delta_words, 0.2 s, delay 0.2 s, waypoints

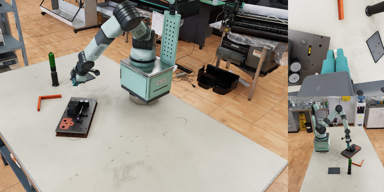R -350 776 1303, -40 84 37, -31 -51 80, 6. Camera 933, 3 54 84, 100 -5 0

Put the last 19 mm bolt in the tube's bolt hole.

R right 49 down 19 near 85 tipnear 18 cw 9 tipleft 5 close 6
